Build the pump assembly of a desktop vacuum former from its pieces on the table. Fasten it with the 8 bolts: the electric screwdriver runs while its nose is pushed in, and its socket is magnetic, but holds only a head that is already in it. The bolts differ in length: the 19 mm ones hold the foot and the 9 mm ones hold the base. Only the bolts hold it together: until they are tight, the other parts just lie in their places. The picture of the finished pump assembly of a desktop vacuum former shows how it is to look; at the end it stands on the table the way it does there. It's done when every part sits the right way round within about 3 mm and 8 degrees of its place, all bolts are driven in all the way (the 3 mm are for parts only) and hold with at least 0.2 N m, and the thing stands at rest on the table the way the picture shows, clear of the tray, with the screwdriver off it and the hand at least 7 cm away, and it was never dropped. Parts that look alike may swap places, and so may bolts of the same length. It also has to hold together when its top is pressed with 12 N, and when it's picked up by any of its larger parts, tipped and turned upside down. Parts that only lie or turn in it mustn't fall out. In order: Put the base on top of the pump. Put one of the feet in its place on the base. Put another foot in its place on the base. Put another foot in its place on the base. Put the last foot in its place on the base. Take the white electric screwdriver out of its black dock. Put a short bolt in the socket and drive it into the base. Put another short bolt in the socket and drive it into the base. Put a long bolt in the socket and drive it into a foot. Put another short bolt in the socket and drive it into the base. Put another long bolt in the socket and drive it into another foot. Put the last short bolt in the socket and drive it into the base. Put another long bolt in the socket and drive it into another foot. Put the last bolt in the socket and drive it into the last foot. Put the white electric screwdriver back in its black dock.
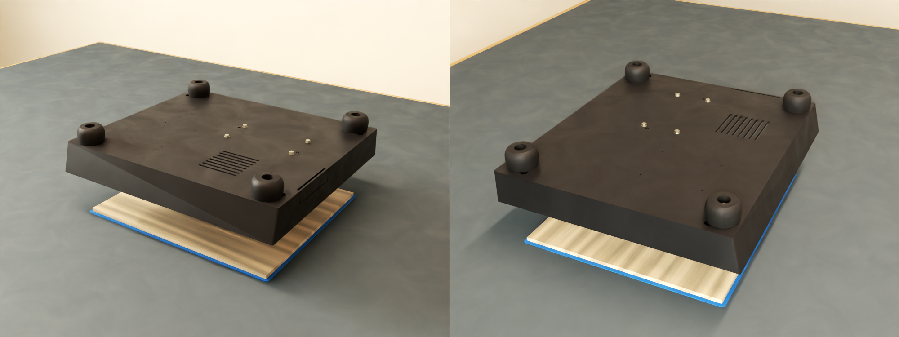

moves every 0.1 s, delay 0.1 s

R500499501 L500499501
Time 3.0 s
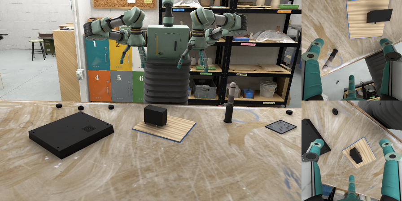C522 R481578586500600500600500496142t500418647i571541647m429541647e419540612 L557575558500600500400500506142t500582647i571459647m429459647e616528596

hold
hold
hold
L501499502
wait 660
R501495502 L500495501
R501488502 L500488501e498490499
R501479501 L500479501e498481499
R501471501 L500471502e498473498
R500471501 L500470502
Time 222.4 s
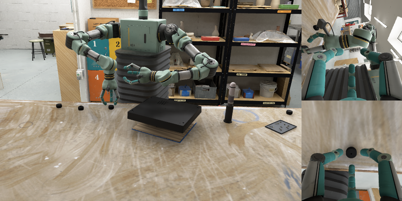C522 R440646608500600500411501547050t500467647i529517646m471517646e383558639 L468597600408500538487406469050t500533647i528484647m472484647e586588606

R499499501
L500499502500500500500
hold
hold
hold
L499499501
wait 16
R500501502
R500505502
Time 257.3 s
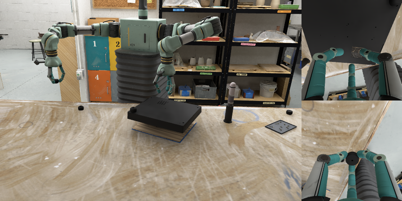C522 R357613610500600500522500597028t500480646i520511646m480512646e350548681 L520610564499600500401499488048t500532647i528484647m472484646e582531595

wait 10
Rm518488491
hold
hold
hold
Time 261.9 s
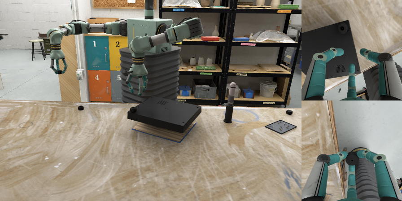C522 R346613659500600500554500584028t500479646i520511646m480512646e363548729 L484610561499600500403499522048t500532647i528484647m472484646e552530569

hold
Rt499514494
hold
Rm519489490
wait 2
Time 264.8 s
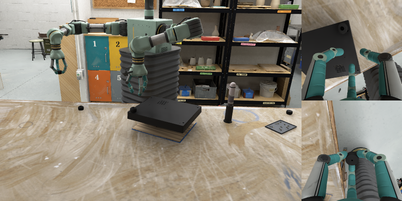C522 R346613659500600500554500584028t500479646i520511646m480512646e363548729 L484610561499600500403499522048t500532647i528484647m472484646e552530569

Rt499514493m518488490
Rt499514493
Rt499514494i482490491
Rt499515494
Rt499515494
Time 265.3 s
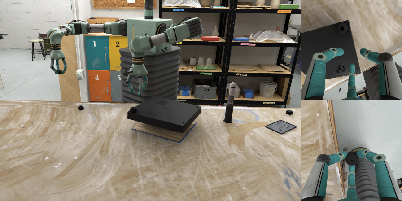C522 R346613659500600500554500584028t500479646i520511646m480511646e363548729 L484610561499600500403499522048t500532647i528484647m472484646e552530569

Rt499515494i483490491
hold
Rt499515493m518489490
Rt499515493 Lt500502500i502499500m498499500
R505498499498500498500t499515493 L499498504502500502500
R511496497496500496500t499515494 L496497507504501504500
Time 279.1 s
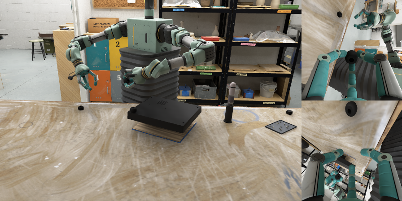C522 R406626615546578458557511582050t500467647i529517646m472517647e369576713 L470605585435548559444417505028t500522646i520489646m480490646e572559574

R475539472527500531500 L549508446484501482500
R477537474525500529500 L548508447485501482500
R479533477523500527500 L548508448485500482500
R484526483518500522500 L548507450484500482500
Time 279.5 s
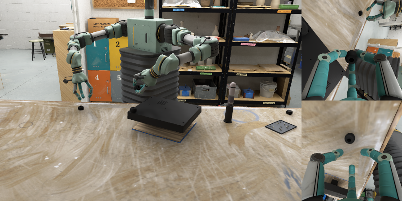C522 R399638608521596481554505584050t500467647i529517646m472517647e375567688 L484608569444566550432429517028t500522646i520489646m480490646e577554576

R489518488513500516500 L548507451484500482500e499487499
R494510493508500510500 L548507451484500483500
R497505497 L548507450484500483500
L548508449484500482500
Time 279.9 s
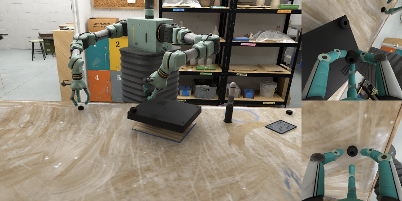C522 R393646603501600499554501584050t500467647i529517646m472517647e386564672 L501612550460584536419449529028t500522646i520489646m480490646e578550576

L547508448484500482500
L547508447484501482500
L547508448484501482500
L547507448484501482500
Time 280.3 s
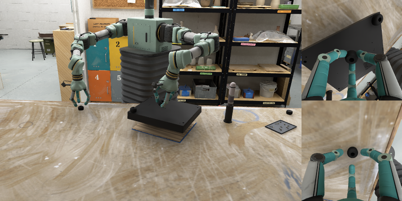C522 R393647603500600500554500584050t500467647i529517646m472517647e387564671 L517615533477595520411471536028t500522646i520489646m480490646e577548575

L547508449484500483500i484513490
L541512456486500485500
L532519466489500488500
L521522479493501492500i484512491
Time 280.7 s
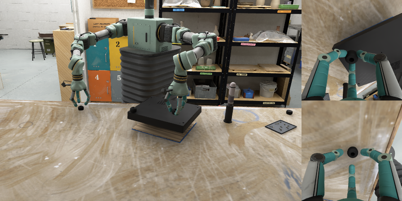C522 R393647603500600500554500584050t500467647i529517646m472517647e387565671 L532619517494600505408492538028t500522647i520489646m480490646e573548574

L511521490
L504514496498500498500
L501507500
hold
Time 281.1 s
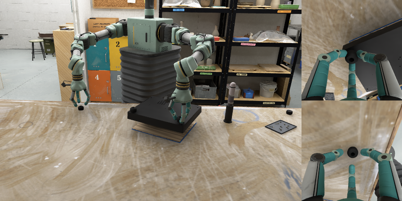C522 R393647603500600500554500584050t500467647i529517646m472517647e387565671 L535625512499600501408499539028t500522647i520489646m480490646e570550573

hold
Lm516510491
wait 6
Li484513491
hold
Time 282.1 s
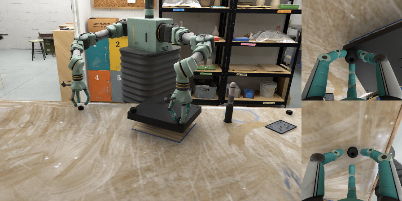C522 R393647603500600500554500584050t500467647i529517646m472517647e387564671 L535626512499600500408499539028t500522647i520489646m481490646e570551573

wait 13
Lm515511492
hold
Li483512491
hold
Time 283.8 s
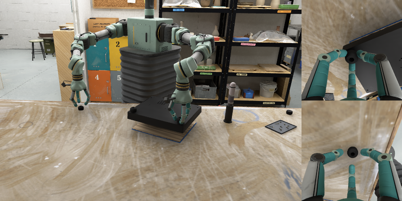C522 R393647603500600500554500584050t500467647i529517646m472517647e387564671 L535626512499600500408499539028t500522647i520490646m481490646e570551573

hold
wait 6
L500500502
L500501502500500499500
L499503502m516510492
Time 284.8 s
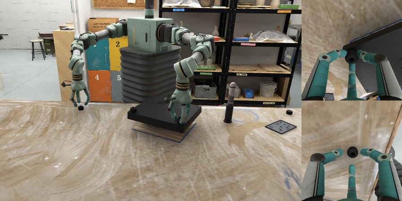C522 R393647603500600500554500584050t500467647i529517646m472517647e387564671 L535626512499600500408499539028t500522647i520490646m481490646e570551573

L499503502
hold
L500500502
hold
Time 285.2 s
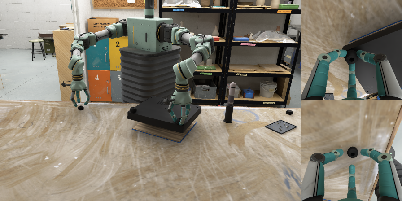C522 R393647603500600500554500584050t500467647i529517646m472517647e387565671 L535628512500600501408500539028t500522647i520490646m481490646e570551572

hold
hold
hold
hold
hold
hold
Lm515510492
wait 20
Li484513490
hold
hold
Li484512491m514510493
R500501502 Lt500492497i492506496m507505497
R501504503 Lt500501500i500500501m500500501
R501509503 Lt500502500i501499500m499499500
R501514503 Lt500503500i502499500m498499500
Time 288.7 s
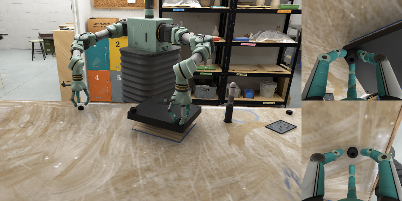C522 R393647603500600500554500584050t500467647i529517646m472517647e387565671 L535628512500600500408500539029t500523647i520489646m480490646e570551572

R500516503 Lt500503499i503498499m497498499
R500515503 Lt500507500i507496500m493496500
R500511502 Li506496500m494496500
Li503497500
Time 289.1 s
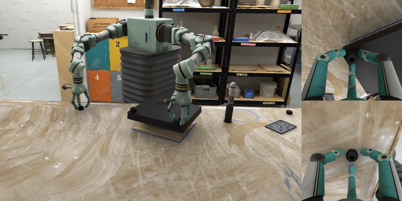C522 R393651603500600500554500584050t500467647i529517646m472517647e388568671 L535628512500600500408500539036t500526646i523488646m478488646e570551572

hold
Rt500501500m500499500
Rt500505500i496498500m504497500
hold
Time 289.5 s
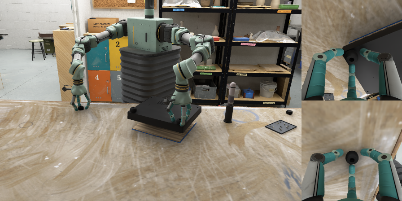C522 R393654603500600500554500584050t500467647i529517646m472517647e389569671 L535628512500600500408500539047t500532647i527484646m472485646e570551572

Rt500505500i496498500m504498500
Rt500505500i496498500m504498500
Rt500505500i496498500m504498500
Rt500505500i496498500m504497500
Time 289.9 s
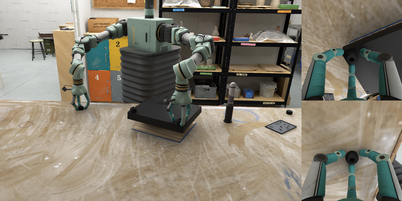C522 R393654603500600500554500584041t500473647i525515646m476514647e389569671 L535628512500600500408500539047t500532647i527484646m472485646e570551572

Rt500505500i496498500m504497500
Rt500505500i496498500m504497500
Rt500499500i499499500m500500499 L500495502
Rt500506497i493496497m508495496 L500491502
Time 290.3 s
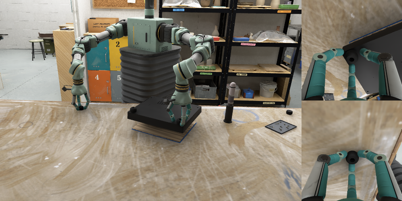C522 R393654603500600500554500584031t500478647i521513647m479512647e389569671 L535628512500600500408500539047t500532647i527484646m472485646e570551572

Rt500512494i486491493m515491492 L499483504
Rt500517492i481489490m520488490 L497475507
Rm519489490 L491473519500499500500
R501498502 L483475534500497500500
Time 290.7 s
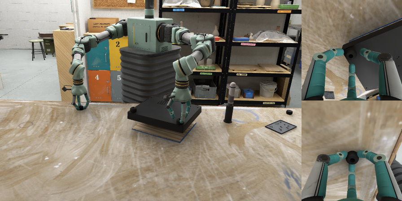C522 R393654603500600500554500584029t500479646i520512646m480511646e389569671 L535623513500600500408500539047t500532647i527484646m472485646e571550573

L476480548500495500500
Rt500515494 L471483556500494500500
R500495502 L469485559500494500500
R500491502 L469485560500494500500
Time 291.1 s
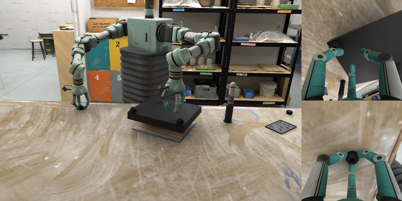C522 R393654604500600500554500584028t500479646i520512646m481511646e389569671 L529617525500600500406500535047t500532647i527484646m472484646e577547576

R500481501 L470485560500493501500
R500470501 L470486561500493501500
R500456501m518489491 L473487557500494501500
R500445502 L476488551501495500500
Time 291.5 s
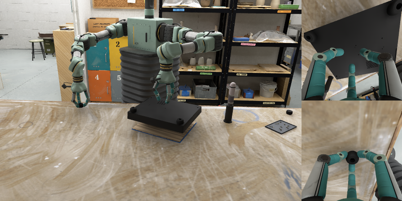C522 R393648603500600500554501584028t500480646i520512646m481512646e387566671 L518613546500600499404500527047t500532647i527484646m472484646e581547578

R500436502 L481490540501496500500
R500432502 L486492529
R501435502 L492495518
R500442502
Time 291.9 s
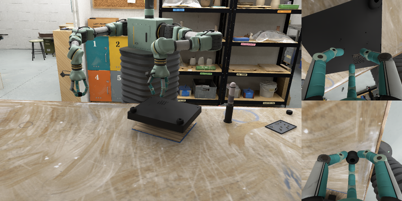C522 R393629604500600499554501584028t500480646i520512646m480512646e384554673 L512610558500600500403500523047t500532647i527484646m472484646e580546578

R500454502
R501466501
R501479501
hold
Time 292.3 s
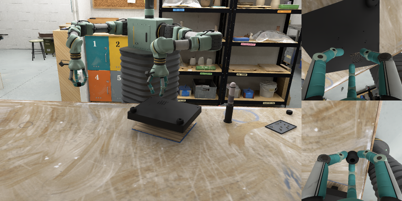C522 R393616604500600499554501584028t500480646i520512646m480512646e383544674 L512610559499600500403499523047t500532647i527484646m472484646e580546577

R500495502
hold
hold
hold
hold
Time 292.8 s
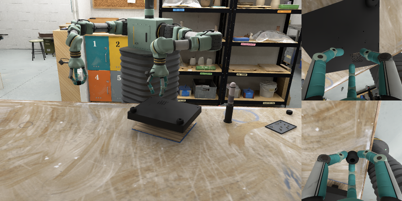C522 R393613604500600500554500584028t500480646i520512646m480512646e383542674 L512610559499600500403499523047t500532647i527484646m472484646e580546577

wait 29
Rm517488491
Rt500515493
hold
R500496502m518489491 L500496501
R500491502 L500492501
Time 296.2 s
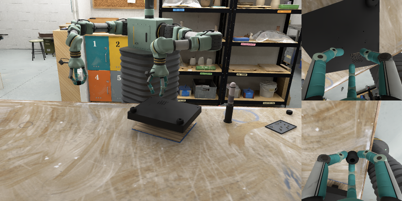C522 R393613604500600500554500584028t500480646i520512646m480511646e383542674 L512610559499600500403499523047t500532647i527484646m472484646e580546577

R500481502 L500484501
R501467502 L500474502
R501456502 L499462502
R501449502 L500450502
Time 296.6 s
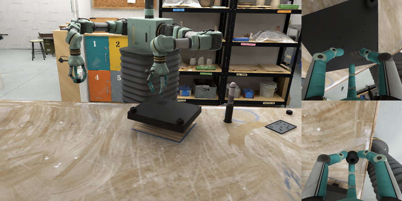C522 R393609604500600500554500584028t500480646i520512646m480511646e383539674 L512606559500600500403499523047t500532647i527484646m472484646e580545578

R501451502 L500445502e495480499
R501461501 L500447502
R501473501 L500456502
R500485501i482489490 L500467502
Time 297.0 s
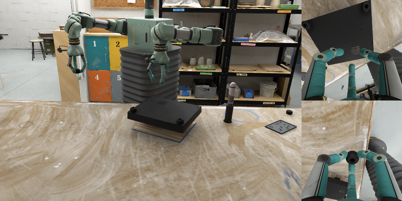C522 R393594604500600499554501584028t500480646i520512646m480511646e384530675 L512591559499600500403499523047t500532647i527484646m472484646e580540578

L500478501
hold
hold
L500497502
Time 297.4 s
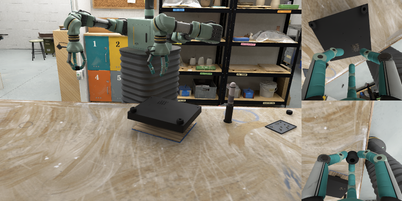C522 R393591603500600500554500584028t500480646i520512646m480511646e385528675 L512583559499600500403499523047t500532647i527484646m472484646e579537578

hold
hold
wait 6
B496505506
B489516517
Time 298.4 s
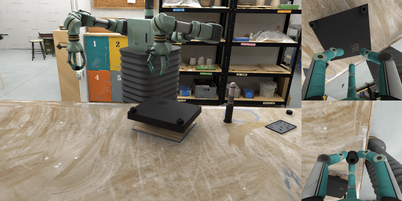C522 R393590603500600500554500584028t500480646i520512646m480511646e385528675 L512582559500600500403500523047t500532647i527484646m472484646e579537578

B480529530
B473539541
B468545549
Rm518490491 B467546550
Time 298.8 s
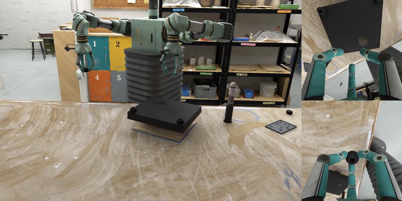C522 R407591596501600499549500587028t500480646i520512646m480511646e400528664 L528582559501600500401501517047t500532647i527484646m472484646e602537583

B469542546
B475534537
Ri483488491 B484523525
B493511512
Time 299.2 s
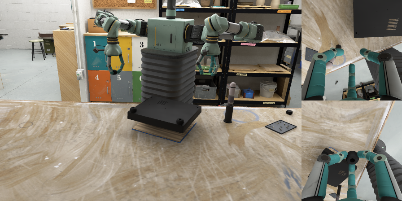C522 R453590581499600500534501594028t500480646i520512646m480512646e427528649 L578583563499600500400499502047t500532647i527484646m472484646e638537595

B496508509
Rm518489491 B493518518
B488532531
Ri482489490 B483543541
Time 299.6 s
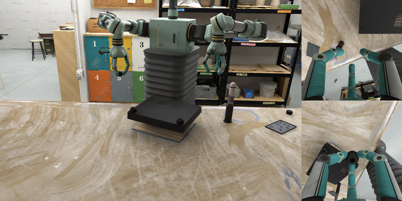C522 R459592577501600500531500595028t500480646i520512646m480512646e436528644 L585582564501600500400501498047t500532647i527484646m472484646e648537599

B479549547
B478550548
L497497502499500500500 B481546544
B485538536
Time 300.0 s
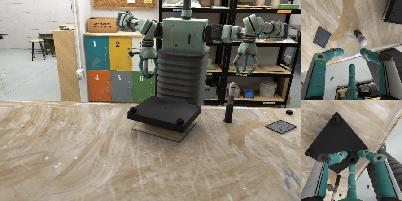C522 R503590566499600500518501598028t500480646i520512646m480511646e466528629 L629583570499600500401499484047t500532647i527484646m472484646e683537613

B490526526
B495513513
B498508508
B498515514
